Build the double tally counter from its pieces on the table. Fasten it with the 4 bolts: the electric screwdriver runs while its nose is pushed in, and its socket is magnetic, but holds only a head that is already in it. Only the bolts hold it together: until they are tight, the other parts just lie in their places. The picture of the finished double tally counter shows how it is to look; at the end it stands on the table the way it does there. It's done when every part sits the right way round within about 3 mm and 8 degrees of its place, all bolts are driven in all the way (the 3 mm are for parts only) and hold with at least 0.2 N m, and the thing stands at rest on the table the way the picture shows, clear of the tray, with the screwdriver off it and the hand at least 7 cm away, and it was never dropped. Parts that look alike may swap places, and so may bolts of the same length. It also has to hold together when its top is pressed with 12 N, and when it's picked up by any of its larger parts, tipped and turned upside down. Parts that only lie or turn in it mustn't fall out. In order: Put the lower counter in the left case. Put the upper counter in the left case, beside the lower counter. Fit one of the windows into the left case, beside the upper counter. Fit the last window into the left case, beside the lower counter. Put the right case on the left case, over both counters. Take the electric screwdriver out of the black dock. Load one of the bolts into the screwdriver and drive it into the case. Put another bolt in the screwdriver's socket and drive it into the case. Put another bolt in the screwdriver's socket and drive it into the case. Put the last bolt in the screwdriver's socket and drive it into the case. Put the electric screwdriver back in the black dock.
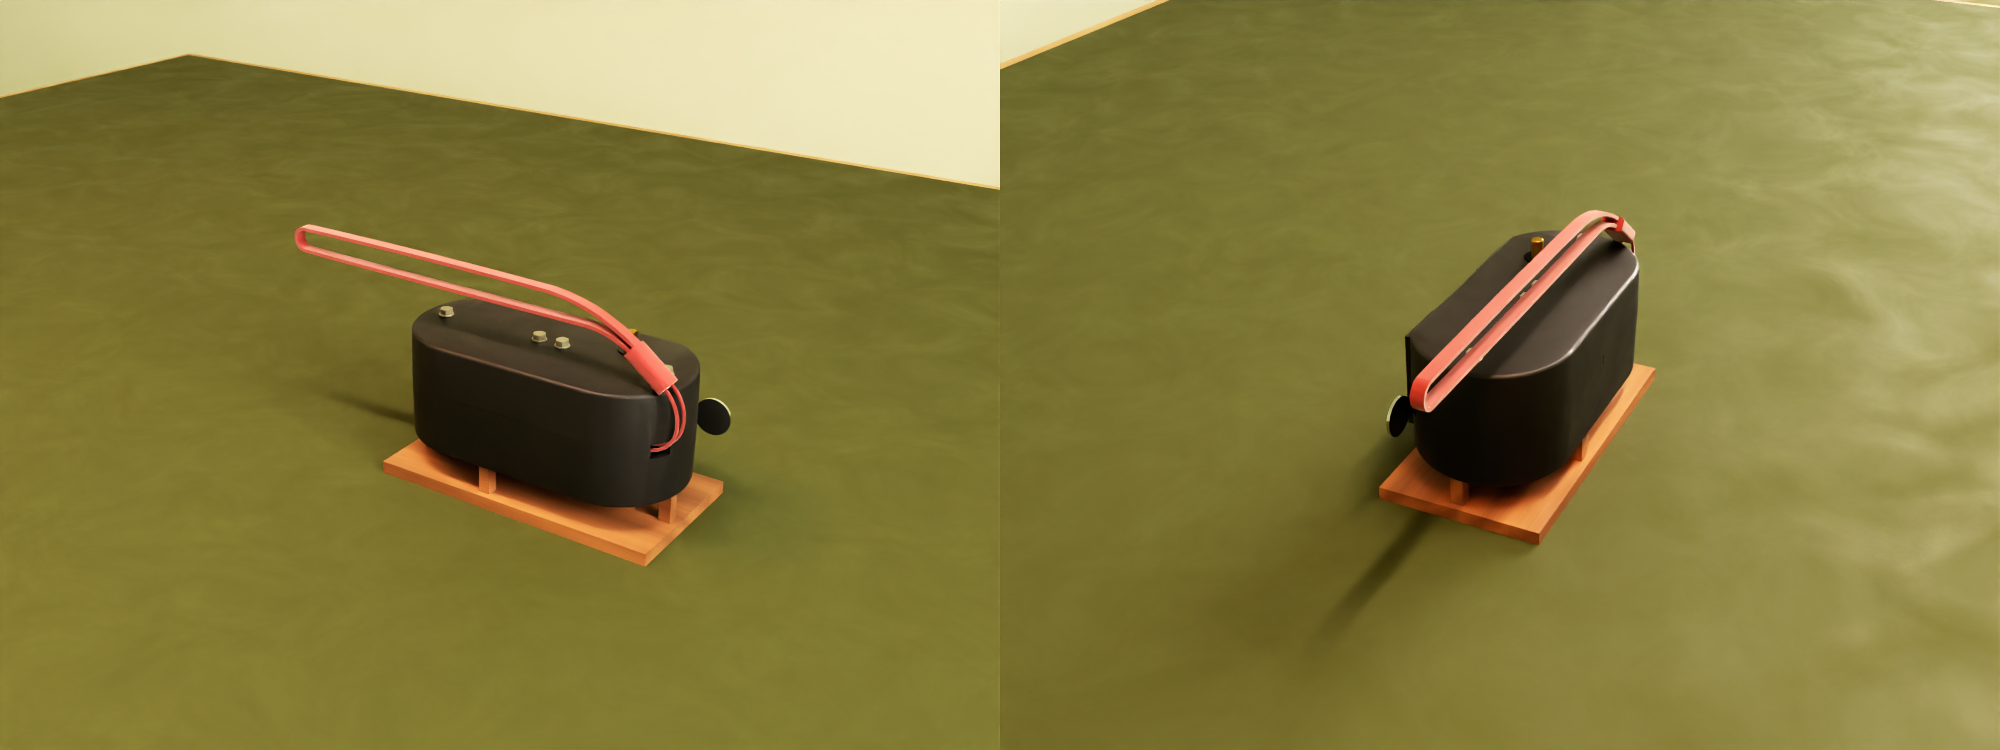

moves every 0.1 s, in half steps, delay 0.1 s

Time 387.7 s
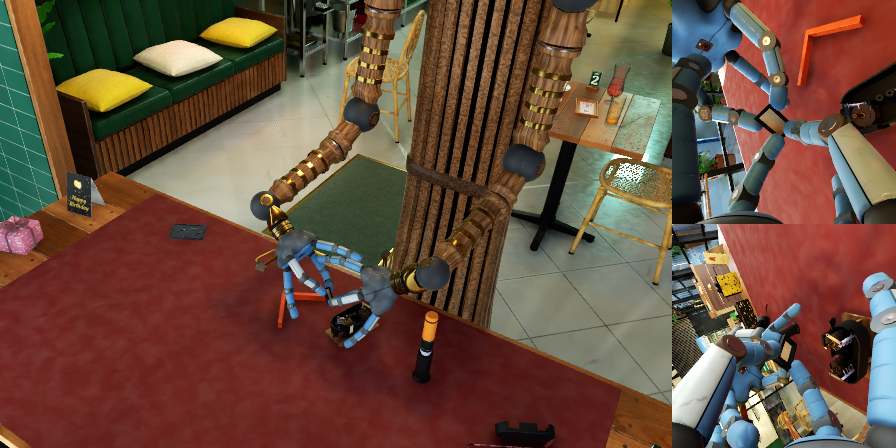C536 R503772553562550439543544579019t500482678i621500675m501520678r369500669e525699668 L510776546418554519546542578005t500513677i615500677m501489675r384500677e632698605

hold
hold
Ri499500500
hold
hold
hold
Rm498481489
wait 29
Li501500500
Lt500498498i504500498m499503497r496500498
Rr508500505 L504496500500500500500t500506501i516500492m499494501r484500491
Lt500513502i520500489m499486503r478500486
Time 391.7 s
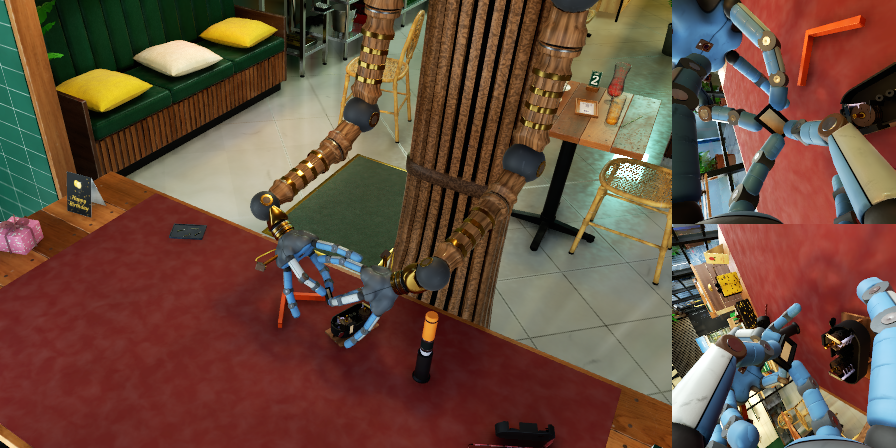C536 R503772553562549439543544579019t500482678i615500677m500520678r369500669e525699668 L510776546418554520546542578005t500513676i616500677m501488675r382500676e632698605

Lt500514503i518500489m499484504r483500489
Lt500510502i514500490m499486503r485500489
Li512500491m500494501
Lt500501500i513500490r492500494
Li514500489m500501500r496500497
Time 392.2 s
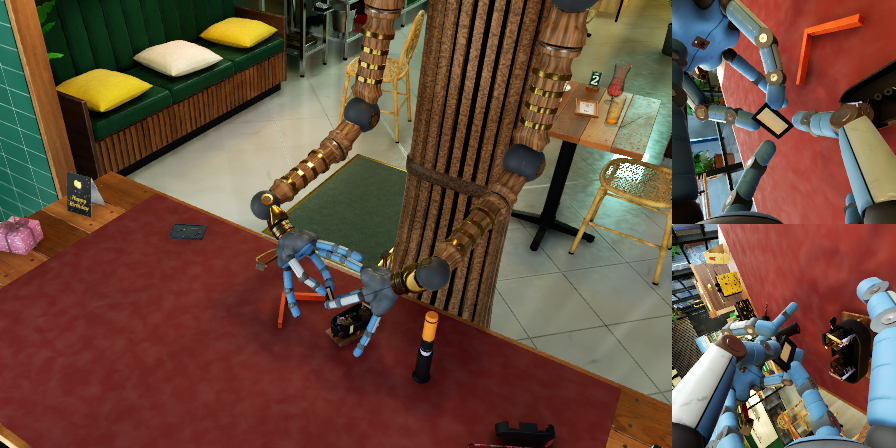C536 R503771553562550439543544579019t500482678i615500677m499520678r369500669e525699668 L511776546419555519546542578037t500528679i634500667m500472679r357500660e632698605

Li515500487
L505492504i516500486
Rm501481490 L506490503i520500481
Li518500483
L505490501i521500479
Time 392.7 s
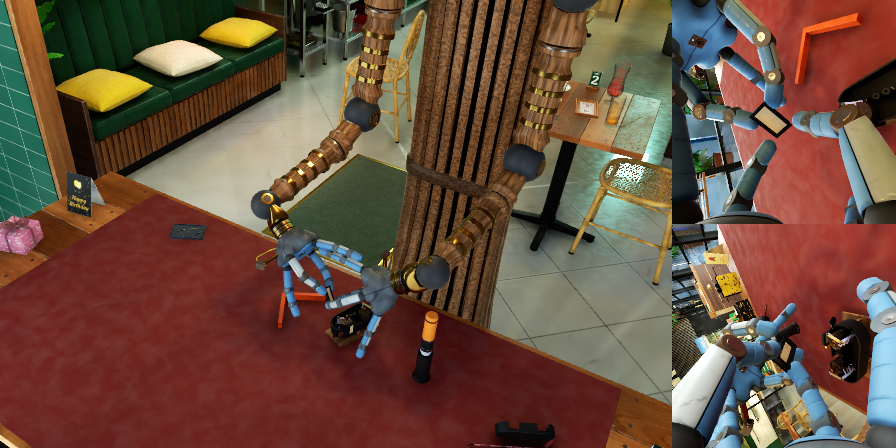C536 R503771553561550439543544579019t500482678i615500677m499520678r369500669e526699669 L511776546419556518546541578036t500528679i638500664m500472679r354500657e632699606

Li519500481
Rm500481489 L508494498i520500479
Rr508500505 L512500493i522501477
R498500504r508500505 L519514482506502506500i523501475
R494492510r508500505 L528528469507500505500i522501475
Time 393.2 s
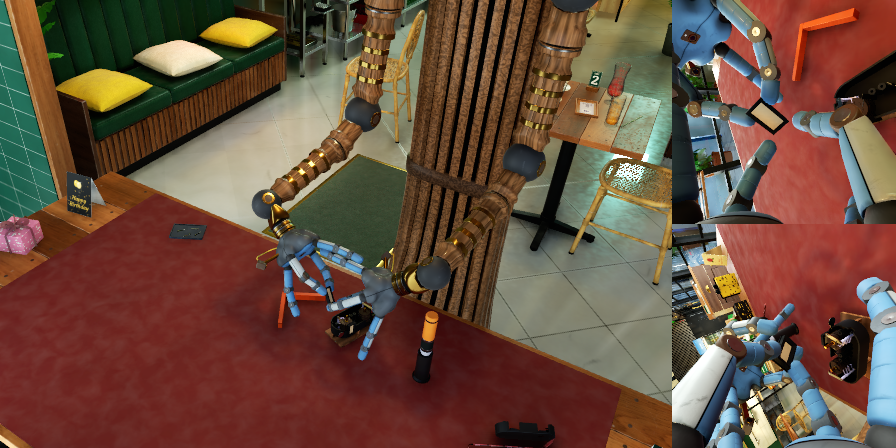C536 R503771553560551439543544579019t500481678i615500677m500520678r372500671e526699669 L512778544420557517546541578036t500528679i644500659m500472679r354500657e632699606

R492480518498494504500r507500504 L530524468516486495500i516500481
R495470526496488514500 L527508475528470484500i511500486
R507474524495480526500 L524500486533460474500i495500505
R521488513492474537500r502500500 L519494489534458471500i491500510
R527500503492468542500 L517494490535456468500i490500511
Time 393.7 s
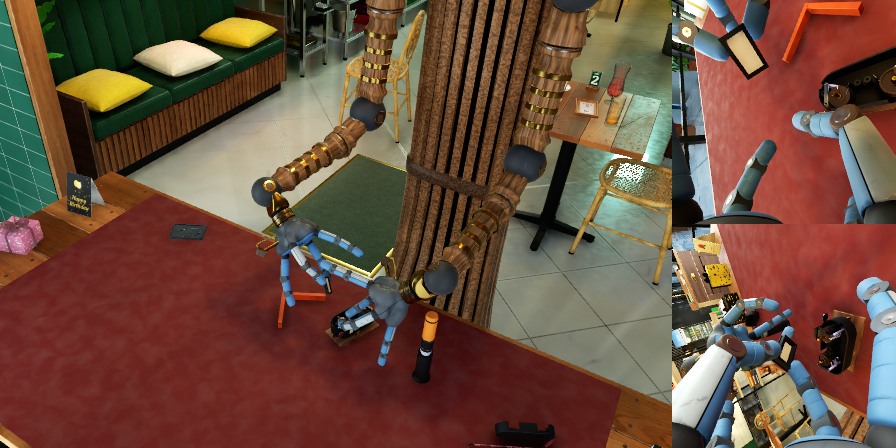C536 R502767558558558443527552581019t500482678i615500677m500520678r380500676e530699672 L519782537425566511529517594036t500528679i655500648m500472679r354500657e632699605

R528506500494462545500r502500501 L516496488535456468500
R528506497496458544500r503500501 L518496487535454468500i497500503
R531506498496456541500 L518494487535454468500
R531506498498456540500 L524490486535454468500
R532506500500456539500 L536488481532452467500
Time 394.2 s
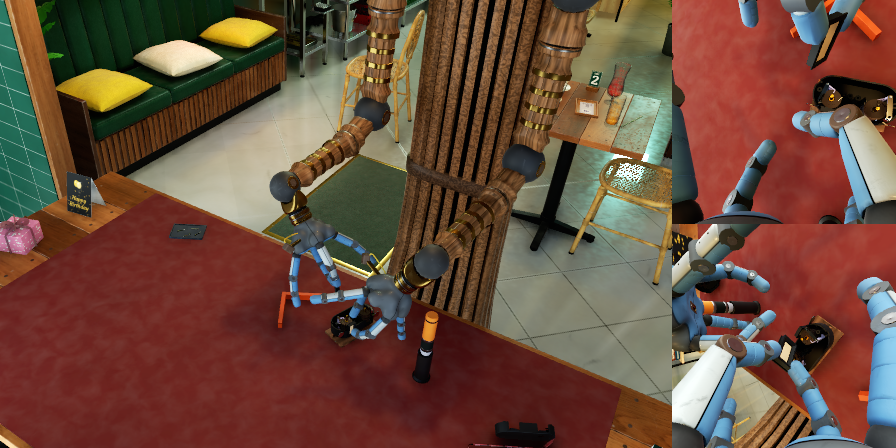C536 R510769558548578460473557578019t500482678i615500677m500520678r385500677e533700673 L525782533444582508486481597036t500528679i646500657m500472679r354500658e631698605

R532506500500456539500 L552484470528448469500
R531506501500454539500 L567484463524446470500
R531508501502452536500 L579484456520446470500
R530508499504452535500 L586480452515446470500
R530508499507450531500 L587478451513444471500
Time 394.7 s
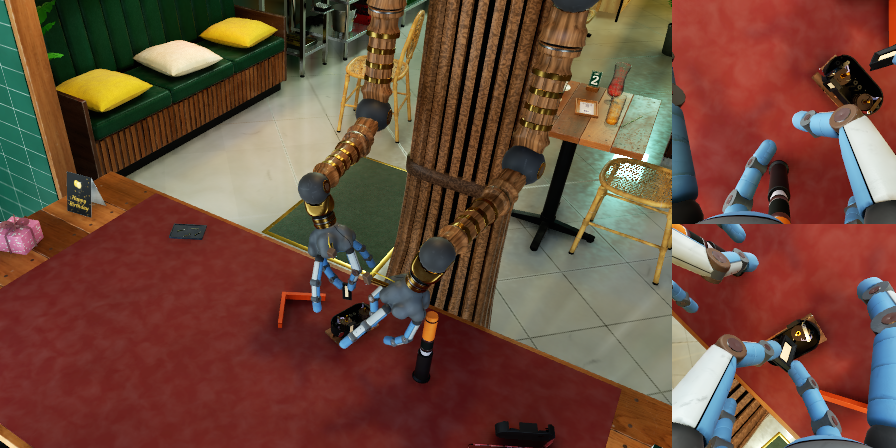C536 R517772559531593479425537554018t500482678i615500677m500520678r385500677e534700671 L543778523466594506434472570036t500528679i646500657m500473679r354500658e630698601

R532508502510448529500 L588478448511444471500
R530510503512446525500 L591478449507444473500
R528510500514446524500 L593482450504442472500
R528508500516448523500 L592484451503442473500
R531508501517448520500 L589482446502446476500
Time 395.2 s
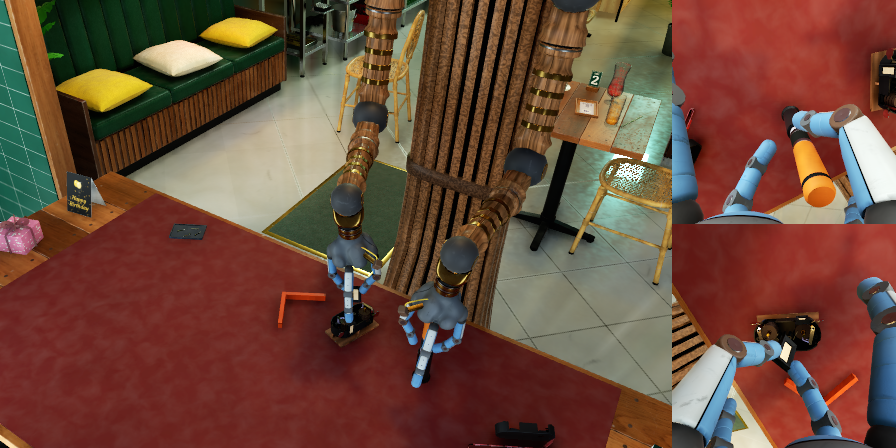C536 R524776559511599500401511510018t500482678i615500677m500520678r385500677e531699664 L568773508489599501403489522036t500528679i646500657m500473679r354500658e631697598

R531508501517448520500e477490453 L580484451501462481500e503492466
R531508501518448519500 L570486461500480488500
R529510502519448517500 L554492473
R532512502522448515500 L531494482499498498500
R527514503523452512500 L516498491
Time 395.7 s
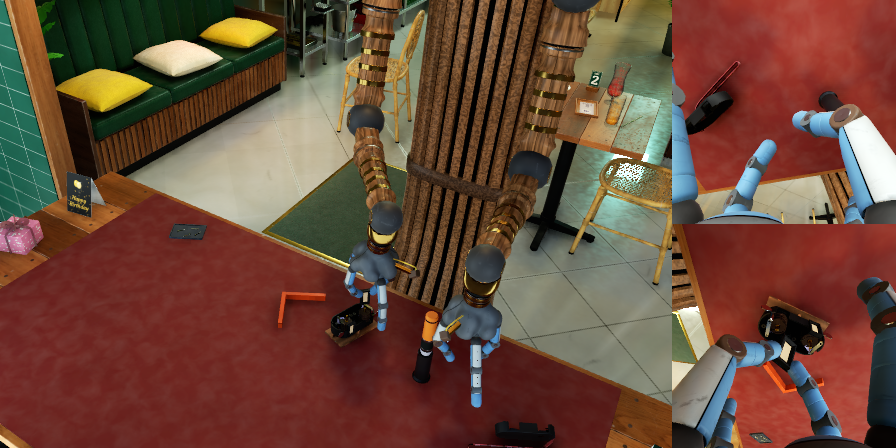C536 R532779560488598517408496461018t500482678i615500677m500520678r385500677e527696652 L587770497500600500400500497036t500528679i646500657m500473679r354500658e632696592

R523516500521460508500
R516522500516472504500 L499498503
R507528500508486502500
R501526502502494499500
R498520504
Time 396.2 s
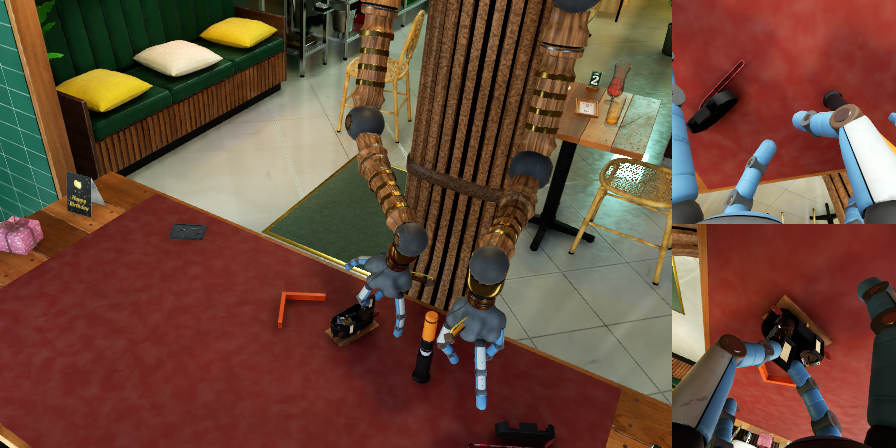C536 R536785560475593527423498436018t500482678i615500677m500520678r385500677e526691638 L588770496500600500400500496036t500528679i646500657m500473679r354500658e632696591

R498512504500500500500
R500508504
R501504502m501482490
R501502502499500498500
hold
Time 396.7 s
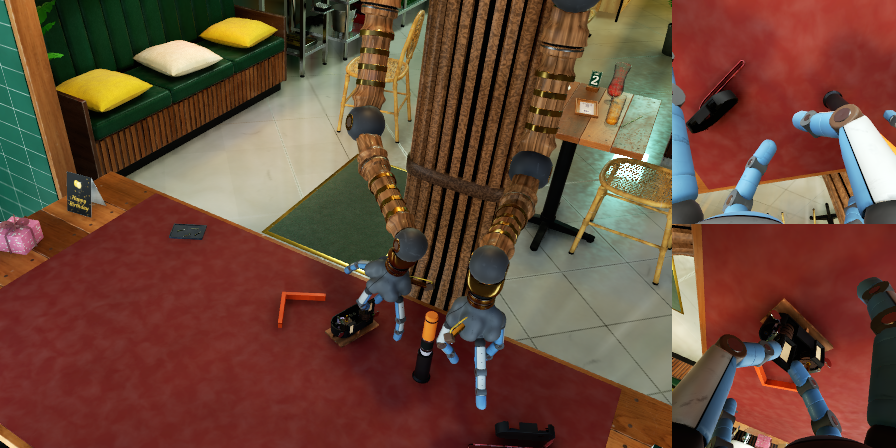C536 R536788560475593527423498436018t500482678i615500677m500520678r385500677e526691637 L588770496500600500400500496036t500528679i646500657m500473679r354500658e632696591

R500500504
hold
R499500503m499482489
hold
hold
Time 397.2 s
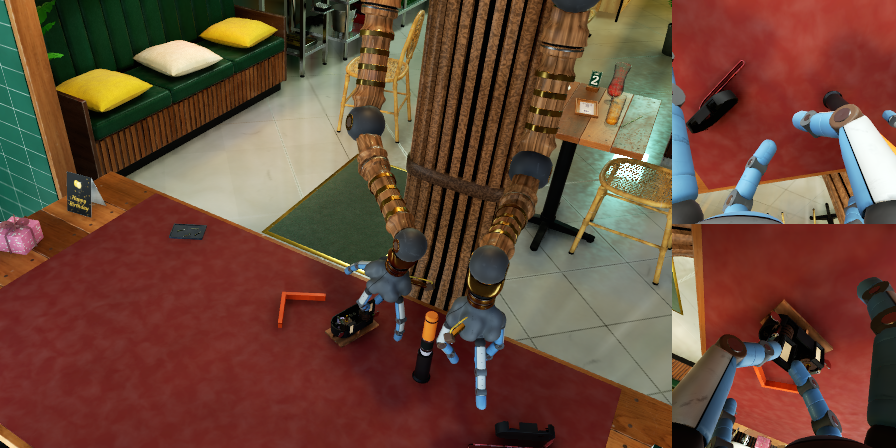C536 R536789560476593527423499436018t500482678i615500677m500519678r385500677e526691637 L588770496500600500400500496036t500528679i646500657m500473679r354500658e632696591

Rm500482490
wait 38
Rm500483490
hold
hold
hold
hold
hold
hold
Rt500513492
hold
hold
Rt500513493m500482490
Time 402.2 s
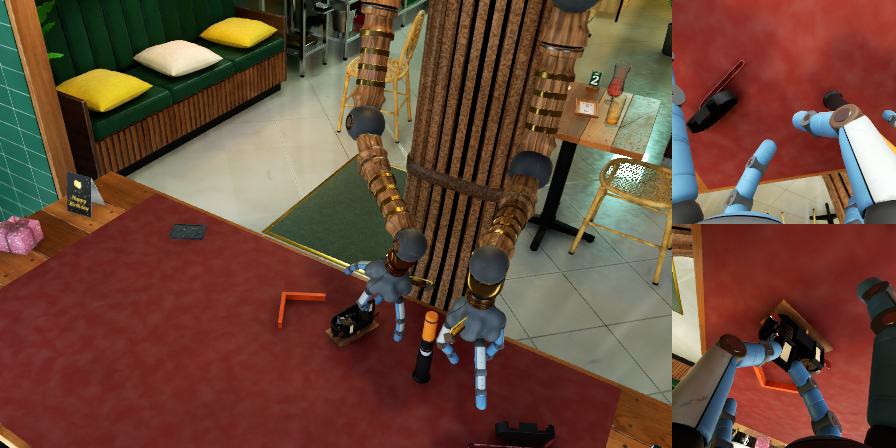C536 R536789560476593527423499436018t500482678i615500677m500520678r385500677e526691637 L588770496500600500400500496036t500528679i646500657m500473679r354500658e632696591

hold
Rt500511494m500483491
Rt500510495m500486493
R499498503499500498500t500508496m500488494
Rt500507496m500489495
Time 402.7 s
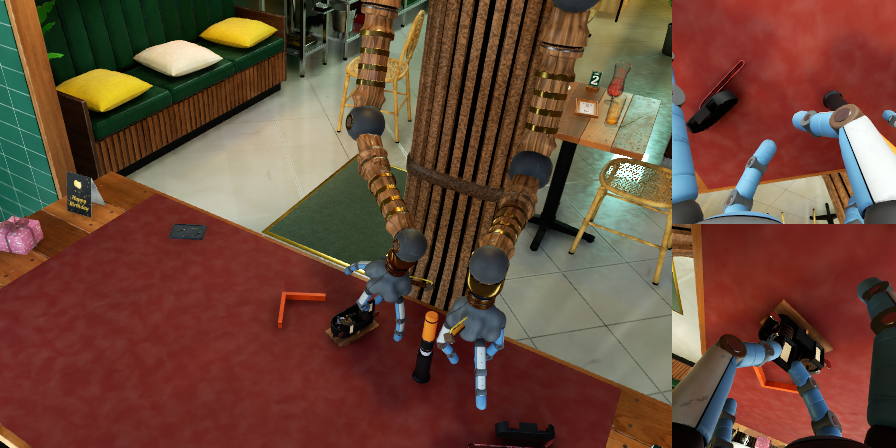C536 R536789560476593527423499436019t500482678i615500677m500520678r385500677e526691637 L588770496500600500400500496036t500528679i646500657m500473679r354500658e632696591

R499500505499500498500t500507496m500490495
R499500505497500499500m500491496
R498500504496500498500t500506497
Rm500492496
R499500505498500497500
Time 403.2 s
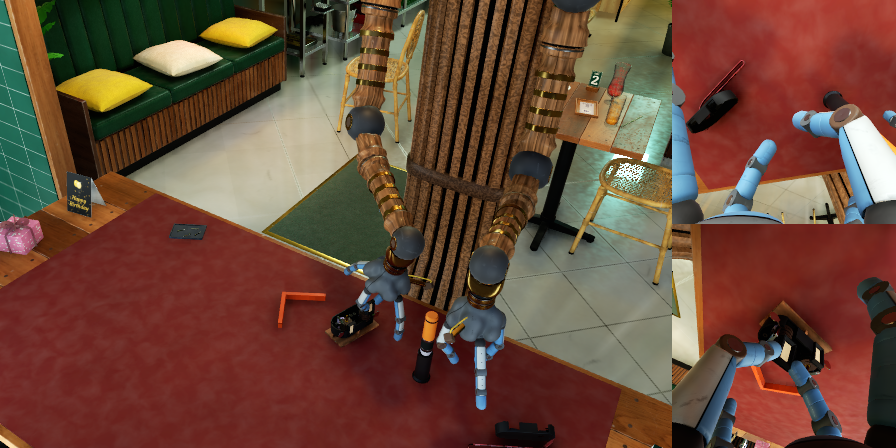C536 R536789560478594525423499436020t500482678i615500677m500521679r385500677e526692639 L588770496500600500400500496036t500528679i646500657m500473679r354500658e632696591

R499500505498498497500t500505498
R499500505498498497500
R498500504
R498500504496500498500
R499502503
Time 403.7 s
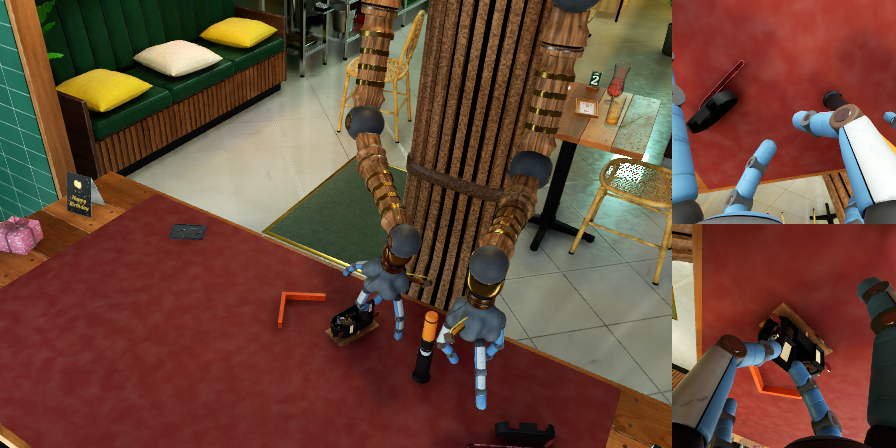C536 R535789561480595523424500435020t500481679i615500677m500521678r385500677e526693641 L588770496500600500400500496036t500528679i646500657m500473679r354500658e632696591

R500504504499500498500
R499508505
R498510504
R499508503
R500508504
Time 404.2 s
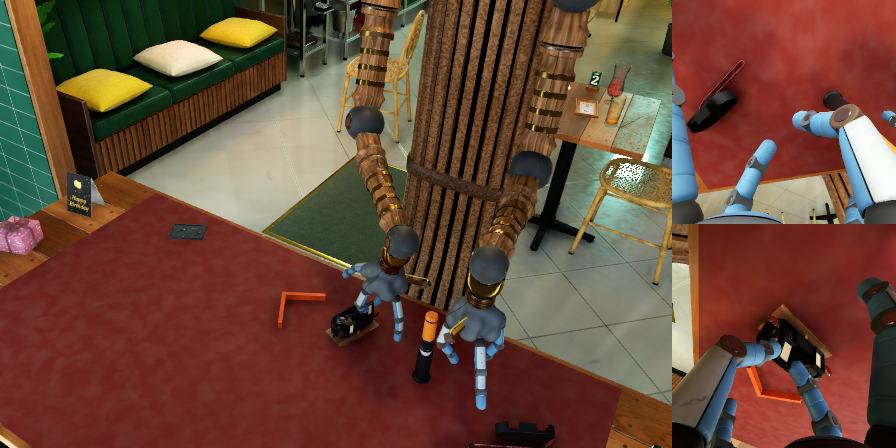C536 R535792561481596523424500435020t500481679i615500677m500521678r385500677e526693642 L588770496500600500400500496036t500528679i646500657m500473679r354500658e632696591

R499510505
R497510506
R499508505
R500506504
R499506503
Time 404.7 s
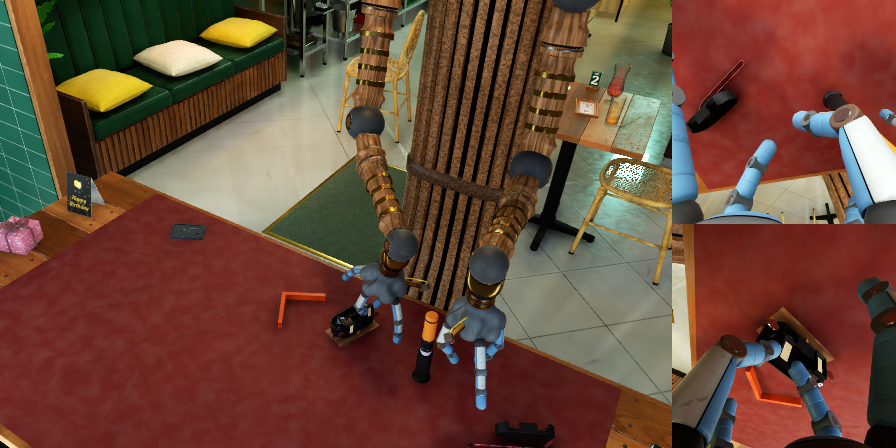C536 R535794562481596523424500435020t500481679i615500677m500521678r385500677e526693642 L588770496500600500400500496036t500528679i646500657m500473679r354500658e632696591

R498506501
hold
R498502501501500502500
R500504500
R502508499501500502500
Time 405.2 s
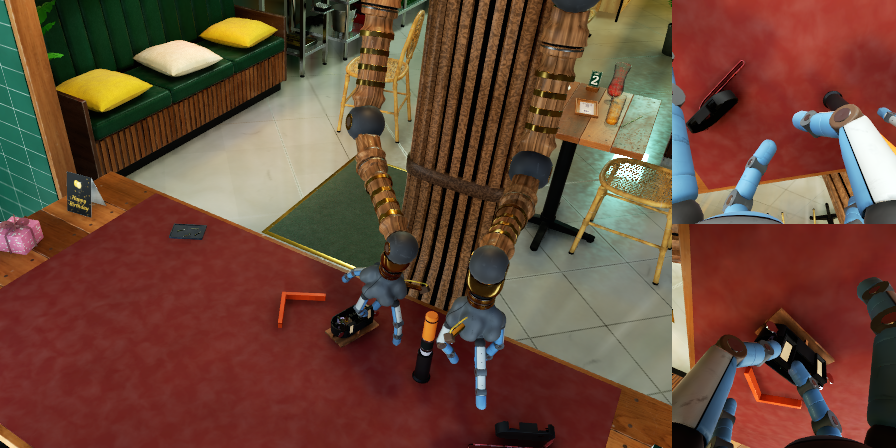C536 R535796561480595523424500435020t500481679i615500677m500520678r385500677e526692641 L588770496500600500400500496036t500528679i646500657m500473679r354500658e632696591

R500510500
R500510500
R498508501502500499500
R498506501
R498506501t500506497
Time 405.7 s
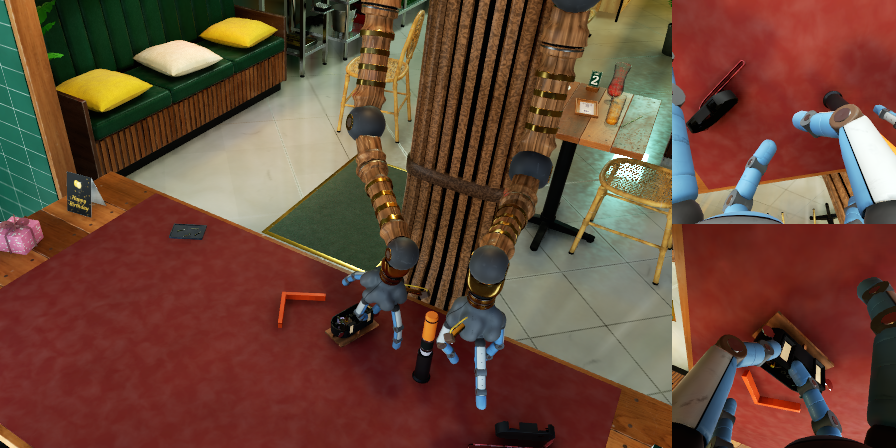C536 R535799561480595525424501435020t500481679i615500677m500520678r385500677e527691637 L588770496500600500400500496036t500528679i646500657m500473679r354500658e632696591

R499506503
R499504503501500502500
R499502503502500503500
R501500502
R502500503501500502500m501493497
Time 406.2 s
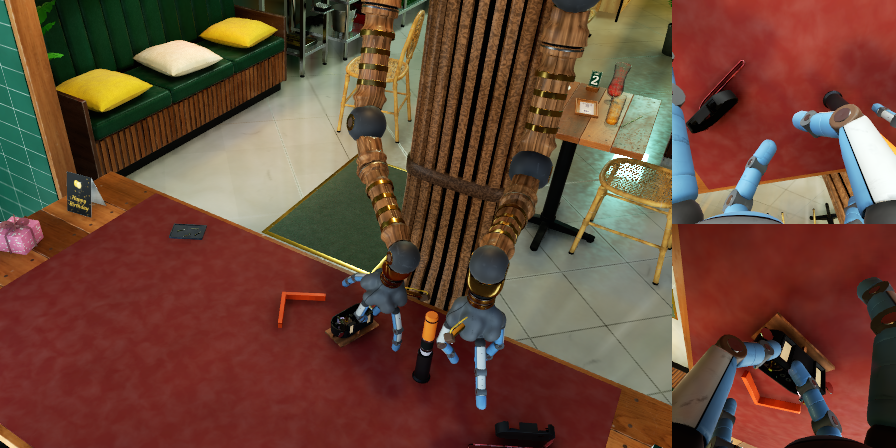C536 R535800561478594526424500435020t500481679i615500677m500520678r385500677e527690635 L588770496500600500400500496036t500528679i646500657m500473679r354500658e632696591

hold
R499500503501500502500
Rm500492496
R498500501503500501500
hold
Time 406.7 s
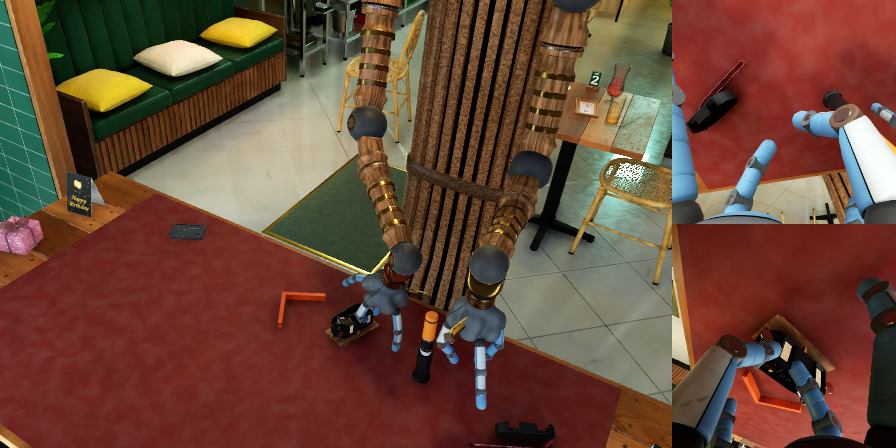C536 R535801561477594527424500435020t500481678i615500677m501521679r385500677e528689633 L588770496500600500400500496036t500528679i646500657m500473679r354500658e632696591

R499500503500500500500
hold
hold
hold
hold
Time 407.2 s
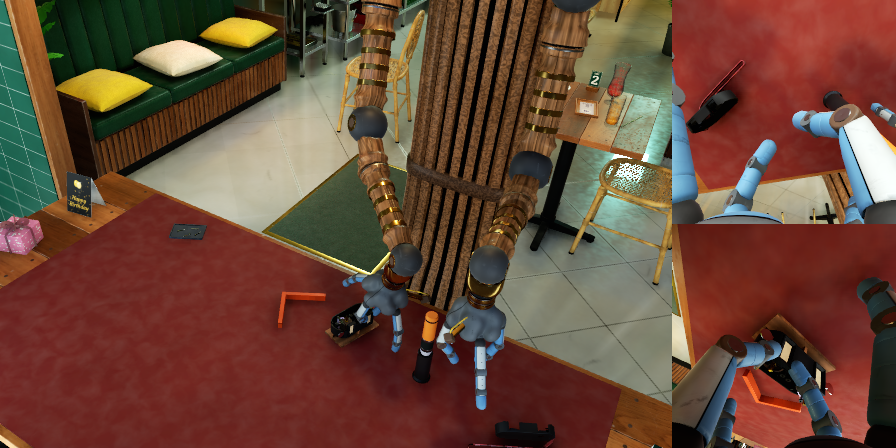C536 R535801561477593528424500435020t500481678i615500677m500521678r385500677e528689632 L588770496500600500400500496036t500528679i646500657m500473679r354500658e632696591

hold
hold
hold
hold
hold
hold
hold
hold
hold
hold
hold
hold
Rm500493497
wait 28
Rm499492496
hold
hold
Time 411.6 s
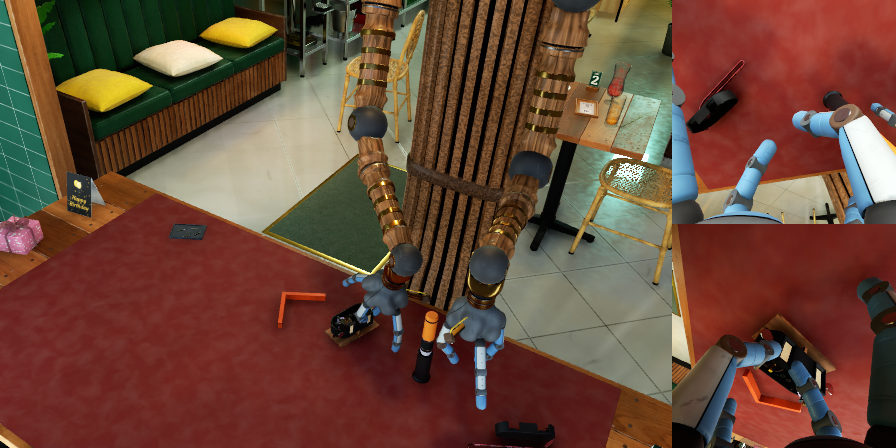C536 R536801561477593528424500435020t500481678i615500677m500521679r385500677e528689632 L588770496500600500400500496036t500528679i646500657m500473679r354500658e632696591

Rm500493496
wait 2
Rt500504498m500495498
Rt500501499m500498499
Rt500499500m500501500
Rt500499500m500501500
Rt500498500m500502500
Rt500498500m500503500
Rt500492500i509500496m500506500r491500496
Rt500493500i516500491r480500489
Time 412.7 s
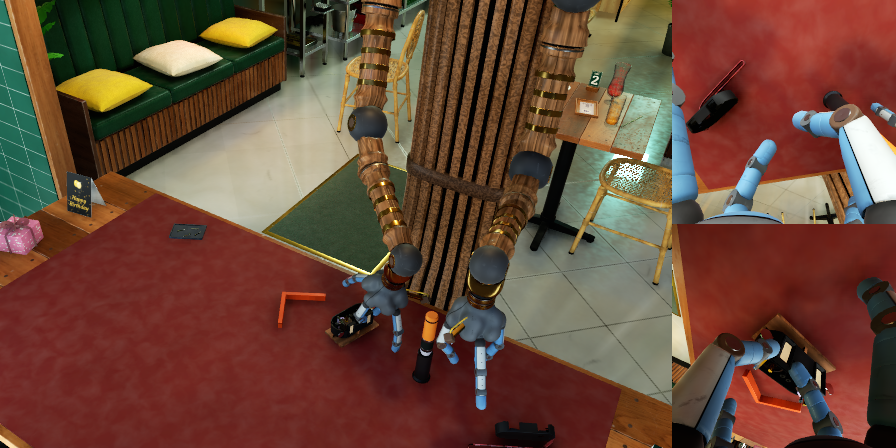C536 R535801561477593528424500435025t500479679i615500677m500523678r385500677e528689632 L588770496500600500400500496036t500528679i646500657m500473679r354500658e632696591

Ri517500491r480500489
Ri516500490r482500488
R499496503i513500491r487500490
R499490503i511500491
R499480503i508500494r495500495
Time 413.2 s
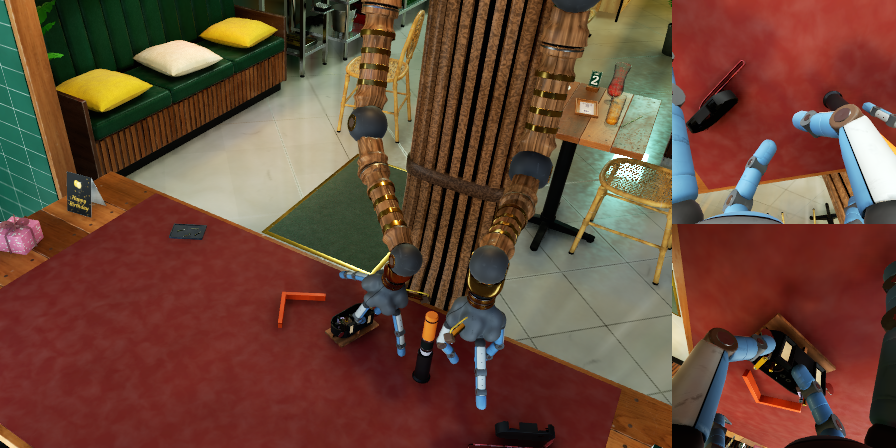C536 R535801561477593528424500435037t500472679i638500664m500528678r360500662e528689632 L588770496500600500400500496036t500528679i646500657m500473679r354500658e632696591

R500466504i505500496r497500498
R501452502
R499442503
R499442505
R498456504
